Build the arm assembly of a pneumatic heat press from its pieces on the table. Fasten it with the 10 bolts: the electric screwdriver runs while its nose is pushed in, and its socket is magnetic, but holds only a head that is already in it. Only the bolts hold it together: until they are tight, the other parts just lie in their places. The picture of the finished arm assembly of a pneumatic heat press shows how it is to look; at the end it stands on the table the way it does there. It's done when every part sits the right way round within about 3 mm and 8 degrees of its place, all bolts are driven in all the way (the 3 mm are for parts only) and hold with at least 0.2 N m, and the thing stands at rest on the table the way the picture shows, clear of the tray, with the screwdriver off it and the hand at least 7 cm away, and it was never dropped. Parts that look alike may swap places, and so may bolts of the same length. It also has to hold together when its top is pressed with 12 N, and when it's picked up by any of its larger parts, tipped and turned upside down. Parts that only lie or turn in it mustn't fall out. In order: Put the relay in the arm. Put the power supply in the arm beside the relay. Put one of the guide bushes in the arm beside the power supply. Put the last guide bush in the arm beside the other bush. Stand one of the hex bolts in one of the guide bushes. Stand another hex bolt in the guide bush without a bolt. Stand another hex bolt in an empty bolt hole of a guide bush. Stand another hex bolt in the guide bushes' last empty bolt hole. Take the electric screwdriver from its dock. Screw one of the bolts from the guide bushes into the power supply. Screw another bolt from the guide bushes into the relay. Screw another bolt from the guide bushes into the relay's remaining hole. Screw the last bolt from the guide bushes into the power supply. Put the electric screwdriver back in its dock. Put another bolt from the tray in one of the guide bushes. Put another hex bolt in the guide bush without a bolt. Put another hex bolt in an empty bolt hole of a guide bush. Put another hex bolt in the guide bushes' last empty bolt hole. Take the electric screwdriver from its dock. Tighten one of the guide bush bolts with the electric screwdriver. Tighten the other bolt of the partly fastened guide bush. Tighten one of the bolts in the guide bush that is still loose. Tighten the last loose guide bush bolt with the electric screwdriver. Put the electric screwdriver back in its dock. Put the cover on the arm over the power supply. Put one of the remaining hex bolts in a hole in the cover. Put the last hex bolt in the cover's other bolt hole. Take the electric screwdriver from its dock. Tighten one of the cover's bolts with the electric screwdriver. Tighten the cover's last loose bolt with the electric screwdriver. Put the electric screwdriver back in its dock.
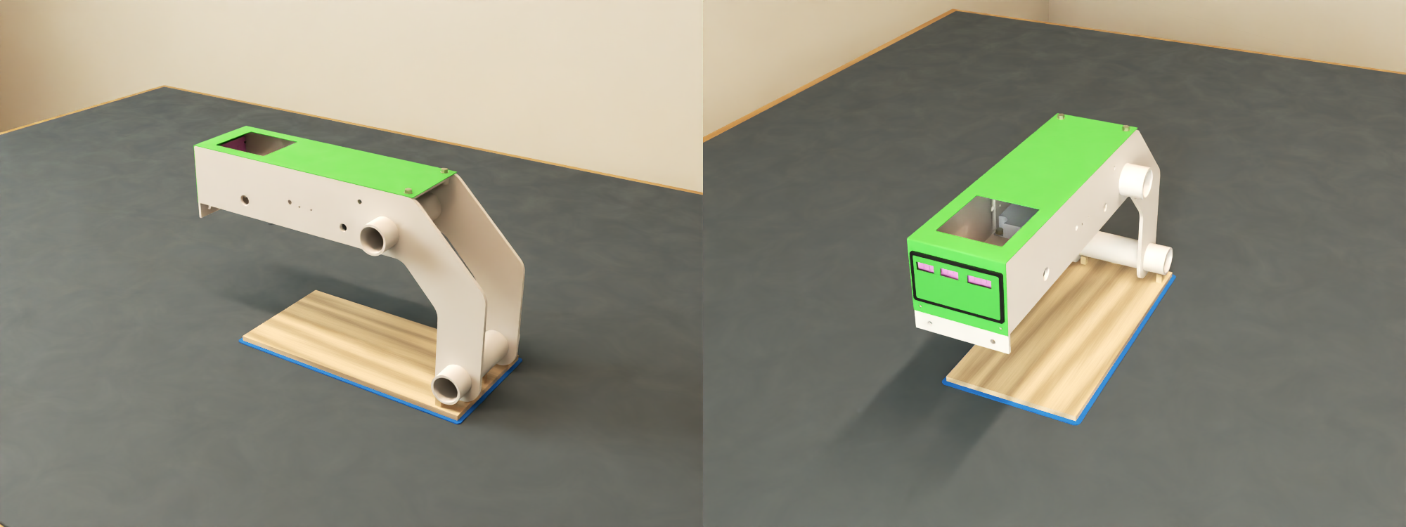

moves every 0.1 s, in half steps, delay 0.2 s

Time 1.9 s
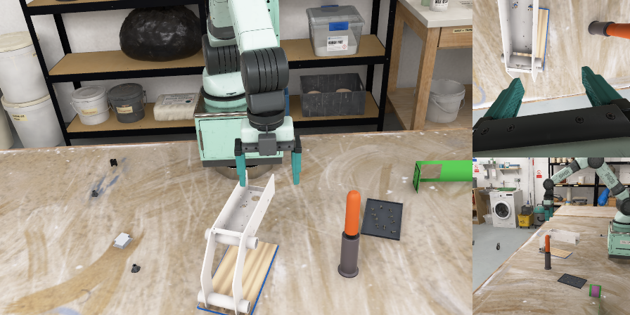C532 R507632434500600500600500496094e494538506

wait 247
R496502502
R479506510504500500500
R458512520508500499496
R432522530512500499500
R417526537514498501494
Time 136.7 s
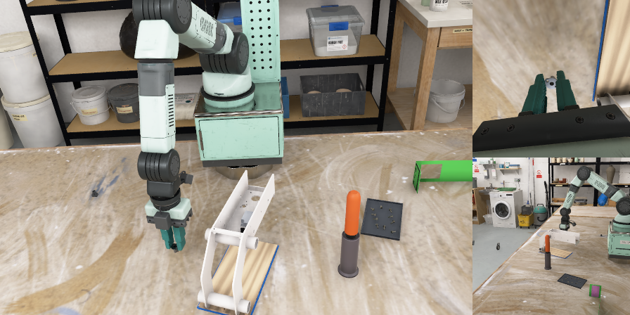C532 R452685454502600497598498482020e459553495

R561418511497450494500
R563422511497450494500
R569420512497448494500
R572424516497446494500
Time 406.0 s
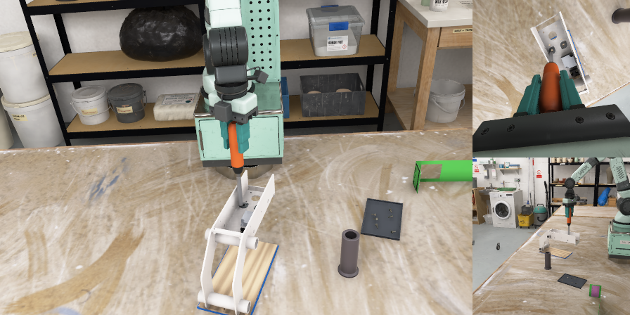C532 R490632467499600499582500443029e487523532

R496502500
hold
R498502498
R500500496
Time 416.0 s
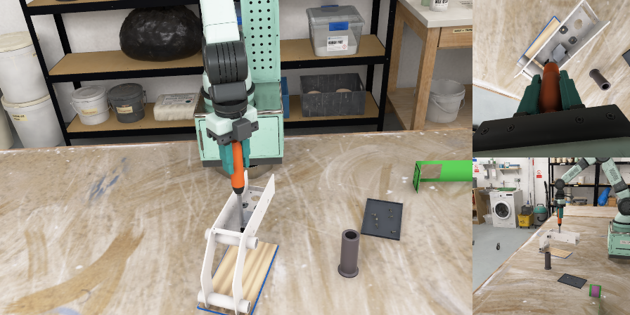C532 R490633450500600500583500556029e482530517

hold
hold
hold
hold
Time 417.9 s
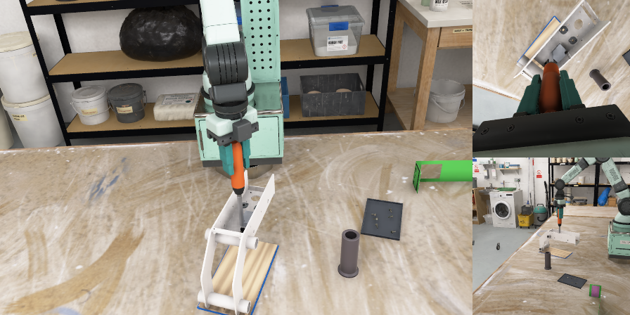C532 R490634450500600500583500556029e482530517

R500446500
R504418500
R520414496500494500500
R542424494500486500500
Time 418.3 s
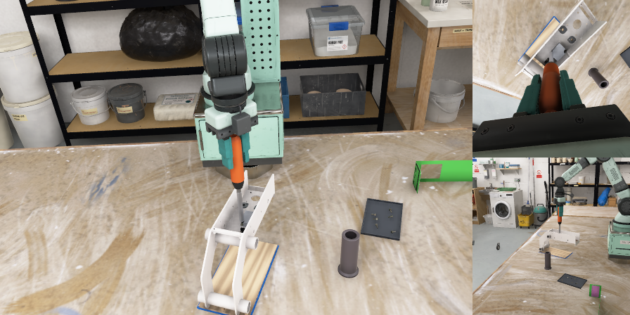C532 R490626450501600500583500556029e482527522

R567460490500480500500
R587498486500480500500
R599520483500480500500
R601528483500480500500
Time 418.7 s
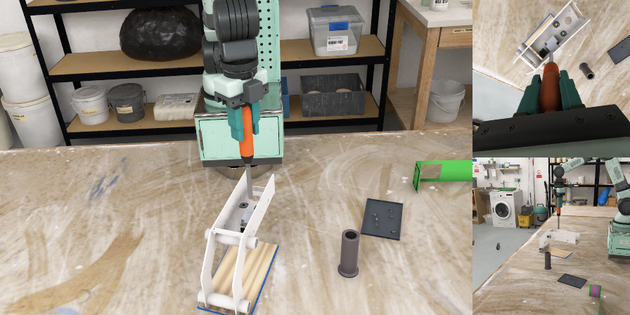C532 R501614448500600500577500564029e486527522

R597532484500482500500
R601534483500482498500
R597532485500482498500
R597532485500482500500
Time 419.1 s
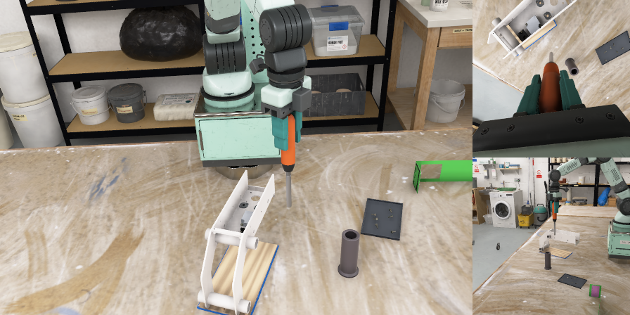C532 R522620445500600500567500574029e494533513

R593530484498482500500
R589530486500484498500
R565528490500488500500
R541526492500492500500
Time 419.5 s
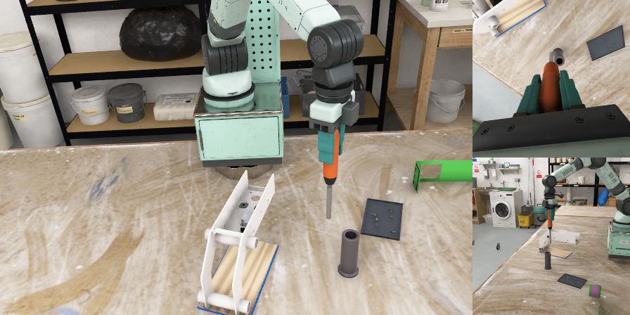C532 R543627441500600500556500583029e503541505

R520520496
R506516499
R500510500
hold
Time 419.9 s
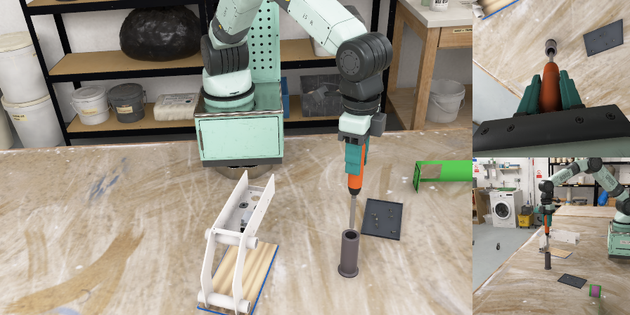C532 R551633440501600500552499585029e507545502

R500500498
hold
hold
hold
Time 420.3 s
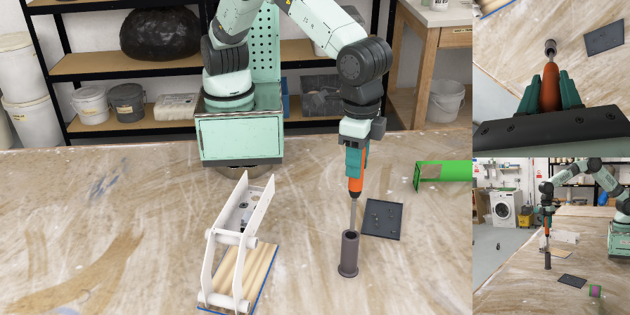C532 R551634440501600500552499585029e507545501

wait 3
R500500500
R498512500
R496530500
R498550500
R500566500
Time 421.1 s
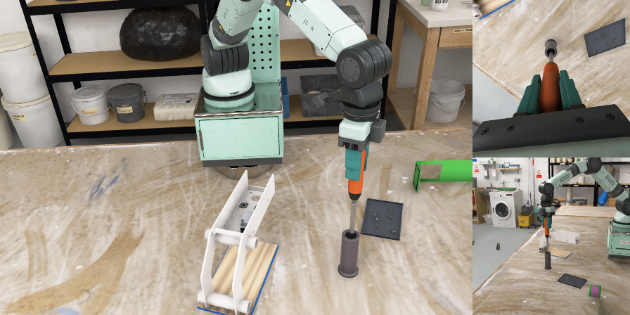C532 R551637440501600500552499585029e507546501

R500572502
R498572502
R498562502
R500546500
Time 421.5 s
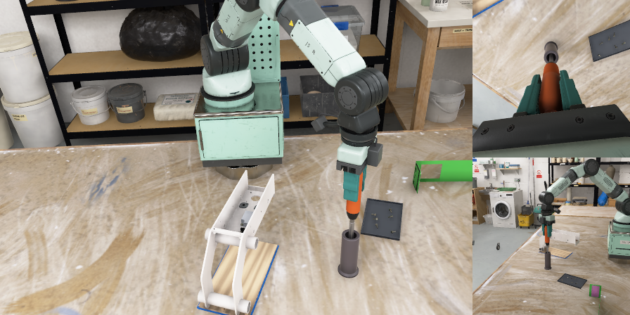C532 R551652440501600500552499585029e509552496

R502530500
R500518500
R500510500
hold
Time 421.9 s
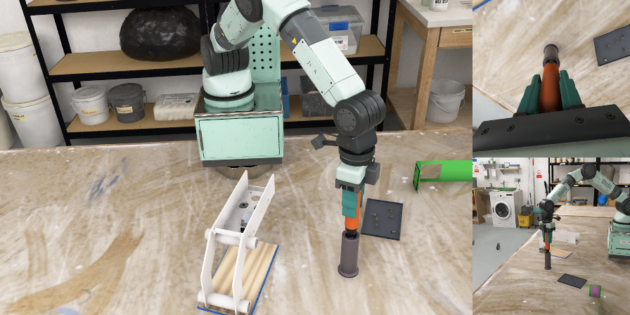C532 R551660440501600500552499585029e510555494

R500500500
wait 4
R502500500
R502502500
R500504500
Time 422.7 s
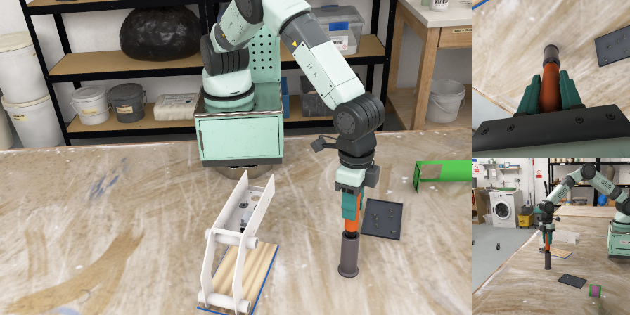C532 R551661440501600500552499585029e510556493

R500506500
R500506500
R500506500
R500504500
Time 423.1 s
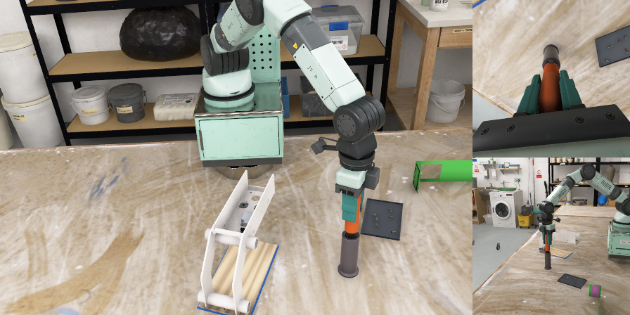C532 R551663440501600500552499585029e511556493

R500504500
R500504500
R500504500
hold
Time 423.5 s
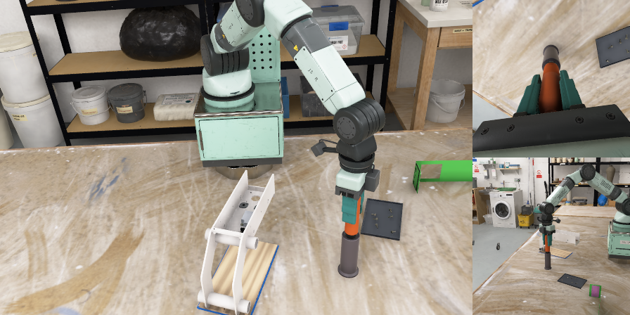C532 R551664440500600501552499585029e511557493

R500498500
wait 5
R500498500500500500515
R500500500
hold
hold
R500500500500500500503
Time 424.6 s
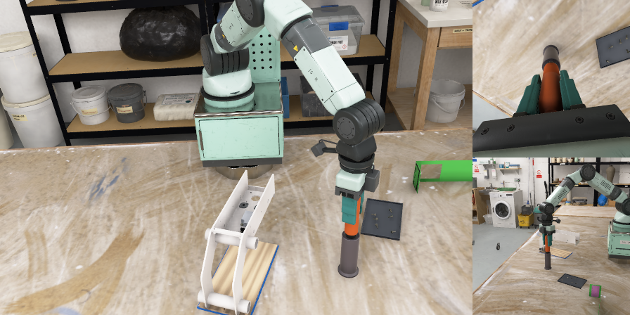C532 R551664440501600500552499585044e511557493

R500488500
R500468500500500500506
R500442500
R498422500500500500503
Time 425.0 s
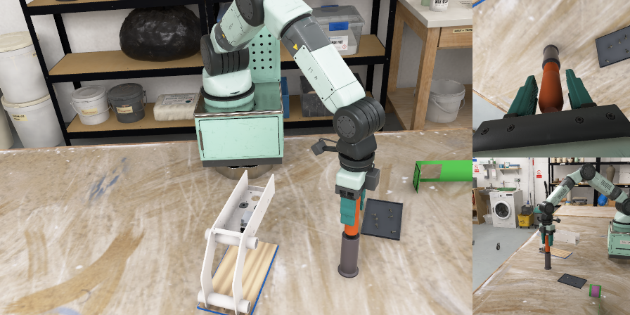C532 R551661440501600500552499585053e510555494

R498420500
R498440498
R500464498
R500484500
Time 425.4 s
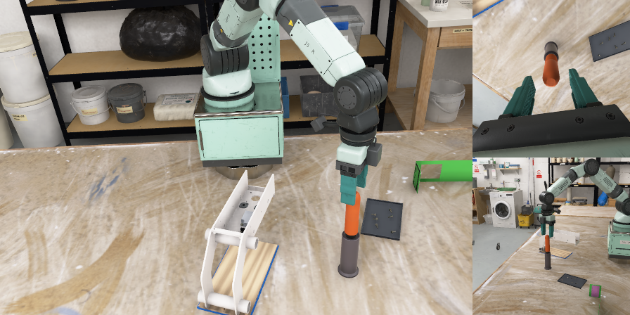C532 R551645440501600500552500585056e508549498

hold
hold
hold
hold
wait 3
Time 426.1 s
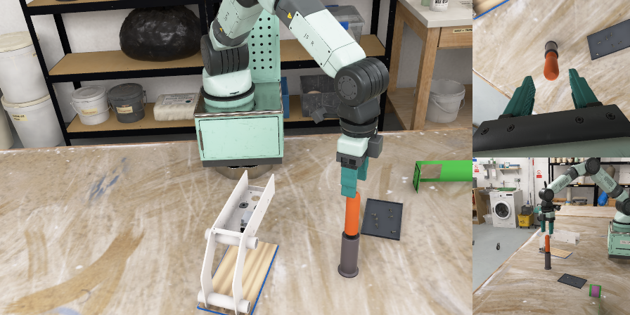C532 R551643440501600500552499585056e508548499

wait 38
R502498500500490504503
R510492497505474512500
R522492496508460519492
R536502497508450523500
R544516498506446526489
R550528500504444528500
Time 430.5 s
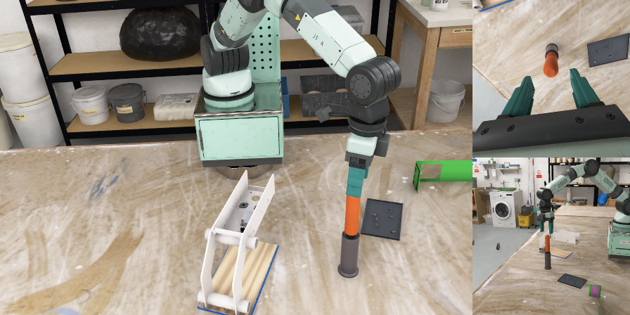C532 R554642439490599503532500595057e514554496

R554536503500446528497
R559544509498444528500
R560546515494444527497
R558548525492444527500
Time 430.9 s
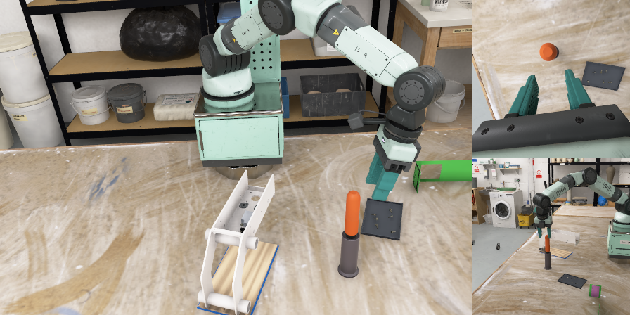C532 R565649440470595498492500600045e530567495

R557550533488446525497
R554554539486446523500
R550554546484444521497
R547554552482444522500
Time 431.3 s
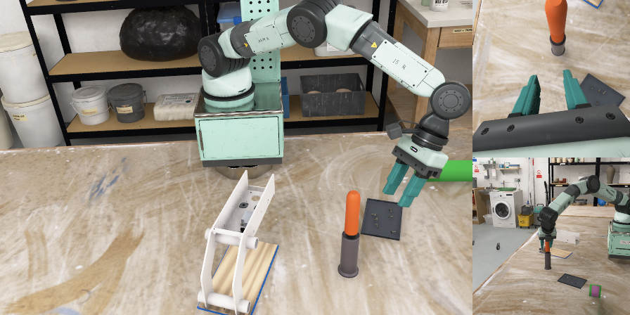C532 R577659445457587476452500588039e544574503

R541554561482444520497
R534554567479444518500
R528552572477444514497
R523550576475446512500
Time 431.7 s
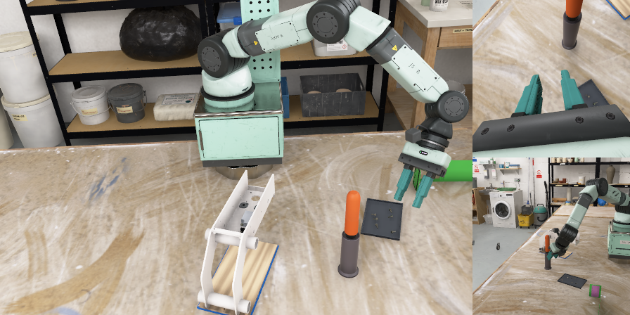C532 R586671457460576448421500561033e554574516

R517548579475446510497
R509546580474448506500e541514583
R501544578476450504497
R497546579476450502500
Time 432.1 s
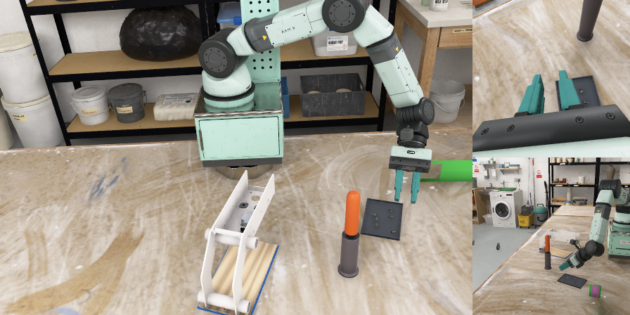C532 R591682473481561423403500524027e564576534

R495542561480460502500
R495544537488478501500
R499538514496492500500
R500526504
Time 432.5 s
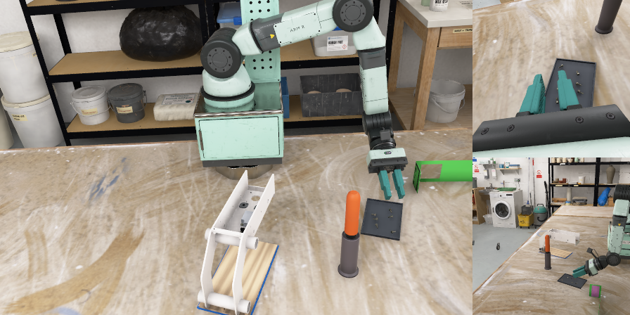C532 R590691488506548412400500492024e571585547

R500514502
R500508500
R502506500
hold
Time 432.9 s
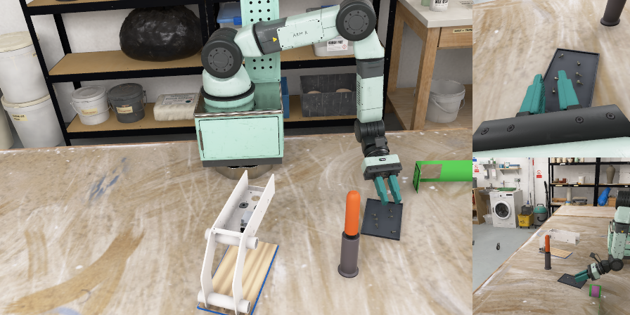C532 R590696489508547412400500491024e572588548

hold
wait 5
R500500500500500500486
R498504498500502500500
R498510498500504500500
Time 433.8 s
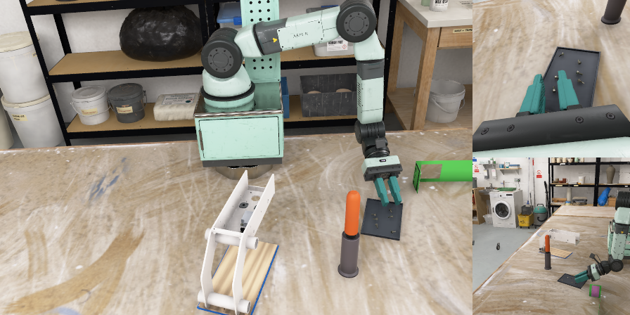C532 R590697489508547412400500491023e572589547

R498512500500504500500
R500510500
R502510500
R500510500
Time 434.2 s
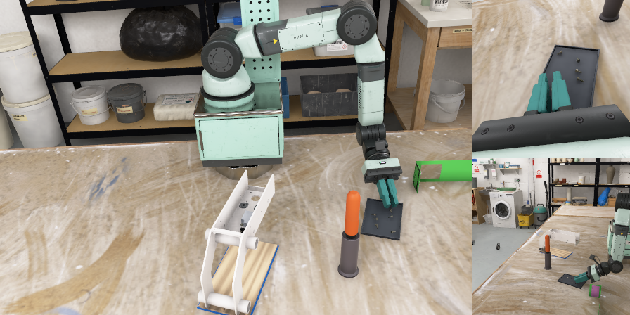C532 R590699489506547412400500493010e573591547

R500508500
R500506500
R500506500
R500506500
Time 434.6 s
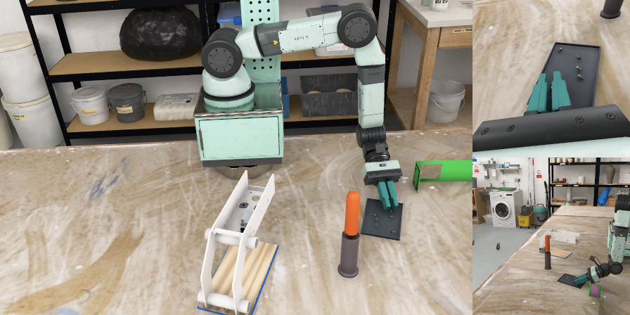C532 R590701489506547412400500493010e573593547

R500504500
R500500500
hold
hold
hold
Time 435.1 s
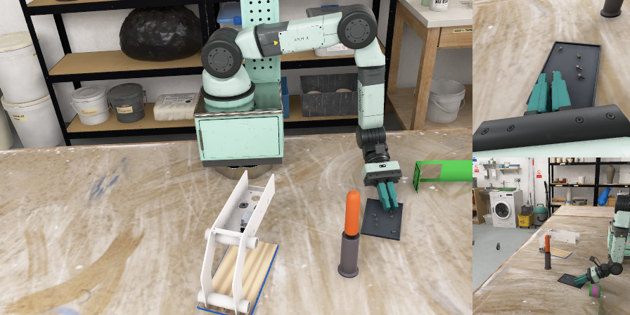C532 R590701489506547412400500493010e573593547

hold
hold
R500500500500500500490
hold
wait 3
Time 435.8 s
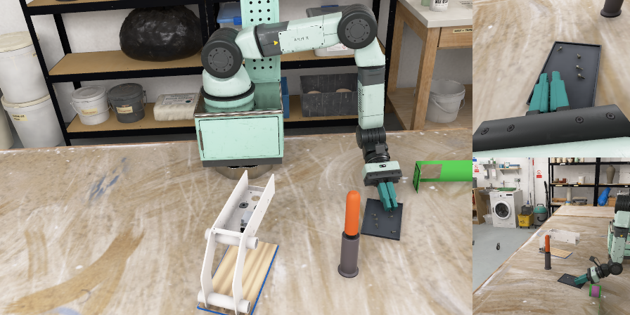C532 R590701489506547412400500493006e573593547

R500494500
R500484500
R500478500
R500478500
R500482500
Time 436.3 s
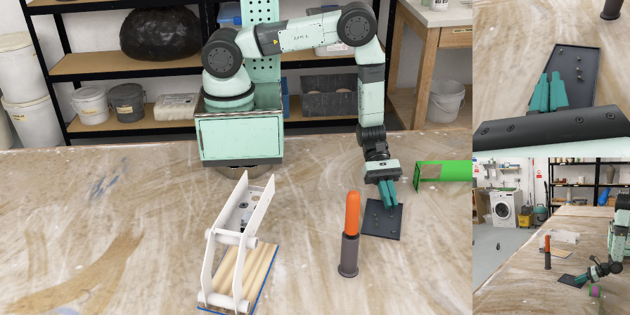C532 R590698489506547412400500493006e572590547

hold
hold
hold
hold
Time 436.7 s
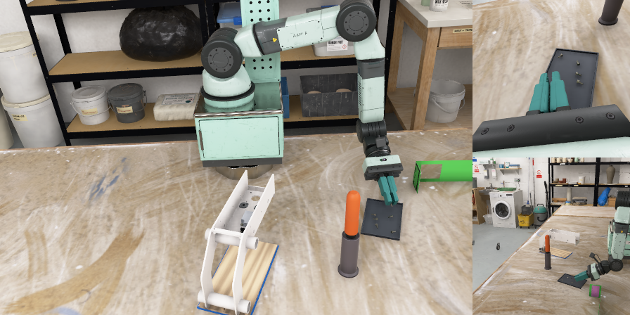C532 R590696489506547412400500493006e572588547

hold
R496498500500502500500
R478490496506512499500
R455480490514524499500
R430470482522538498500
R412462480526546496500
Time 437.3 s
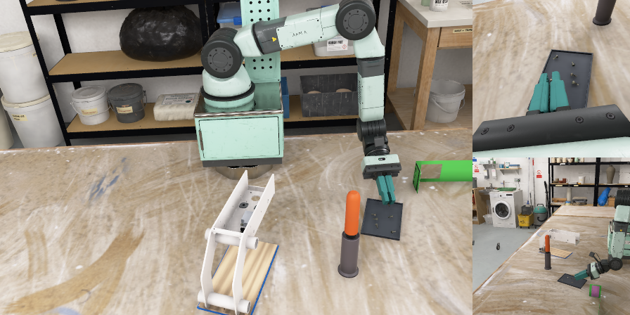C532 R585694488498551414400500502006e570584544

R404456478528550494500
R404456478527550492500
R406456480527550490500
R408454480525548488500
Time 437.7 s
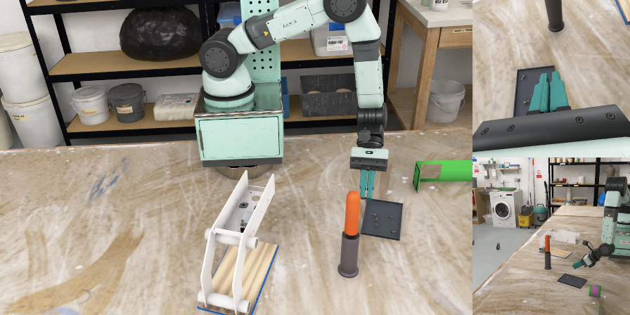C532 R566685483474567431407501536006e559567531

R406452480525550486500
R408452480523550484500
R412452482521548482500
R416452481520548480500
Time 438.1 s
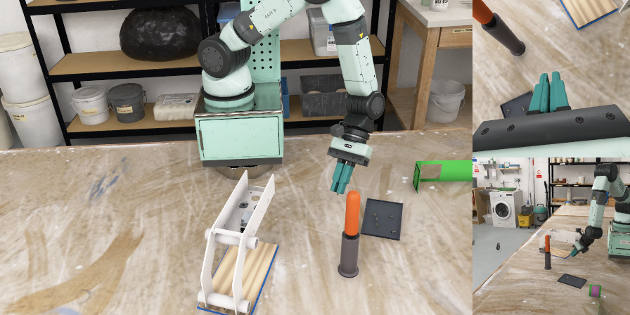C532 R546675479461581456426501567006e540552519

R416452481518548478500
R416454479516548477500
R416454479514550475500
R418454477510552473500
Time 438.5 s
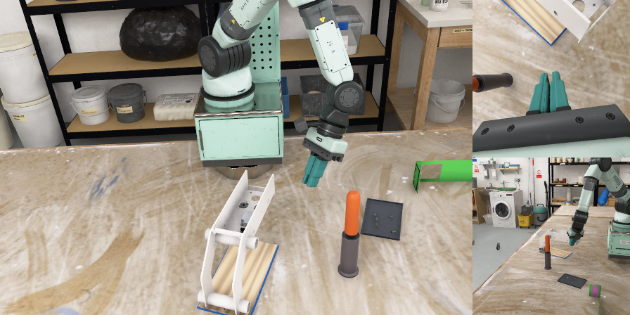C532 R528665475465592481454501589006e518540513

R418458477508554471500
R420462479505554469500
R428470480503554470500
R440480481499552470500
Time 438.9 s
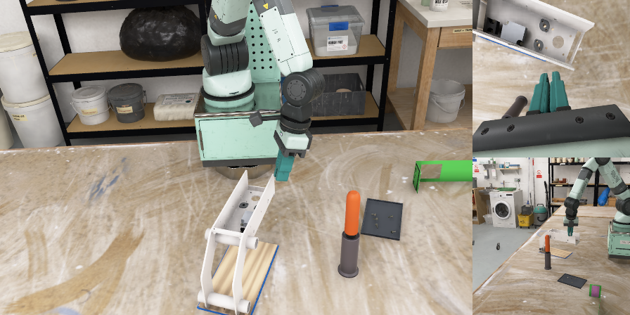C532 R510656470481598498492501600006e496533514

R450498482497552470500
R465520485496546474500
R483544489497530484500
R500558496497512494500
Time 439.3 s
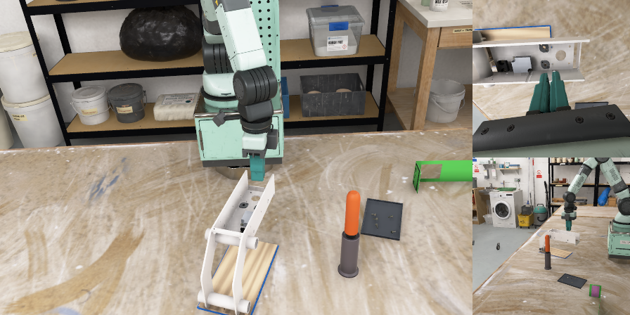C532 R500655467502600499530500596006e482532514

R506558499
R506546497
R504530498
R502518498
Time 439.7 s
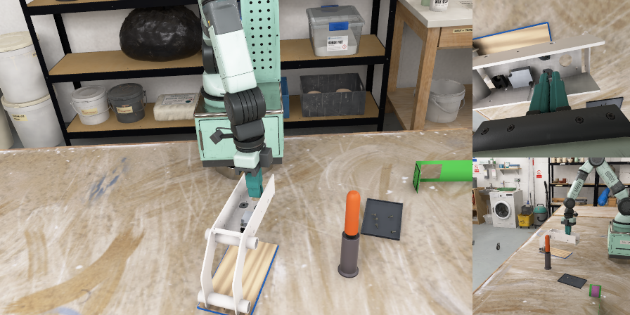C532 R500667466505600498535500594006e482538506

R500510500
R500506500
hold
hold
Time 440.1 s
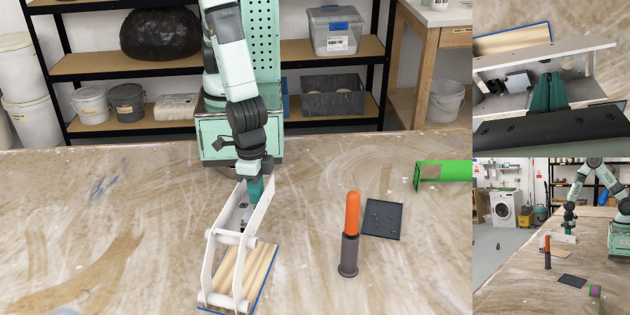C532 R500669466505600498535500594006e483539504

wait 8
R500502500
R500506500
R500508502
R500506502
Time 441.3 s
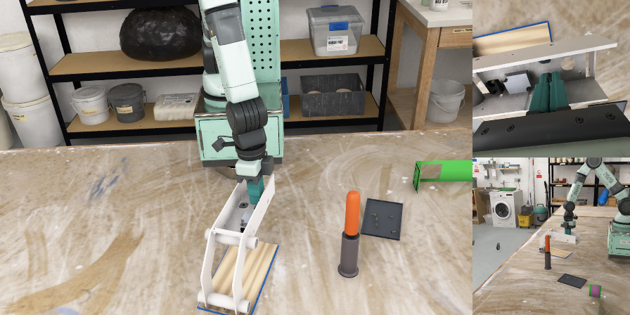C532 R500670466505600498535500594006e483540503

R500504500
R500504500
R500504500
R500504500
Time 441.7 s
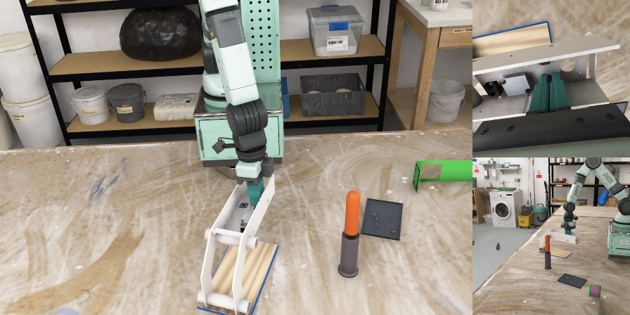C532 R500671466505600498534500594006e483540503

hold
R500504500
R500504500
R500504500
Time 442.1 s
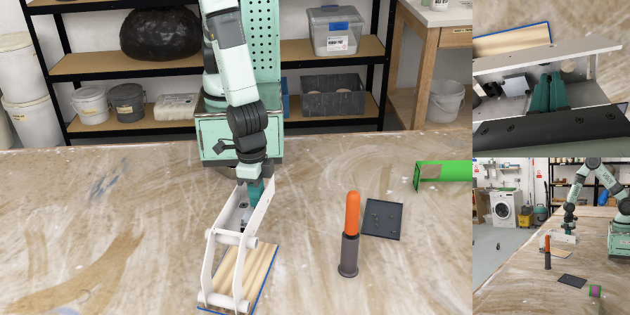C532 R500672466505600498534500594006e484541502

R500504500
R500504500
R500504500
hold
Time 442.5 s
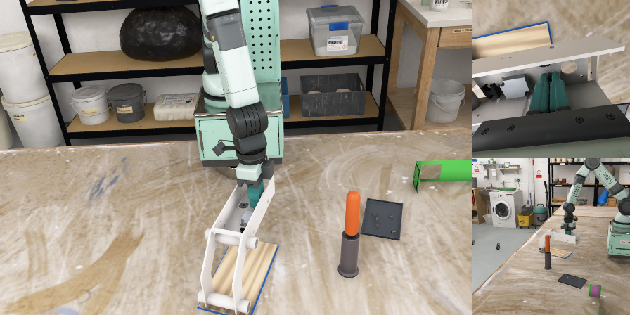C532 R500673466505600498535500594006e484541502

R500500500
hold
hold
hold
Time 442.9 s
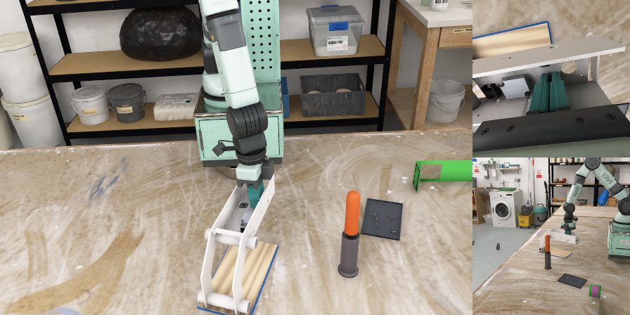C532 R500673466505600498535500594006e484541502

hold
hold
hold
R500500500500500500514
R500500500500500500506
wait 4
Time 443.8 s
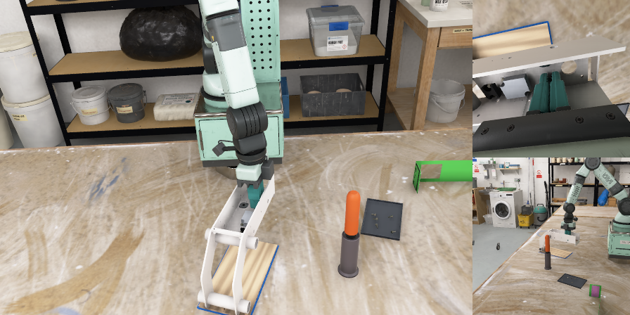C532 R500673466505600498535500594006e484541502

hold
hold
R500496500
R500486500
